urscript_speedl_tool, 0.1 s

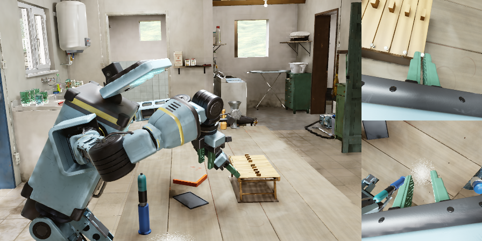R 70 352 1050, -1 94 33, 65 26 -72, 32. L 222 526 1393, 69 72 0, 0 0 -100, 6. Base. Camera 1416, -1 20 98, 100 3 0

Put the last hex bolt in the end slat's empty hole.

speedl(in_tool([0.000, 0.000, 0.000, 0.00, 0.00, 0.00]), a=5) # right
rq_move(181) # right
speedl(in_tool([-0.002, 0.000, 0.007, 0.00, 0.00, 0.00]), a=5) # left
rq_move(255) # left
set_base([0.000, 0.000, 0.00])
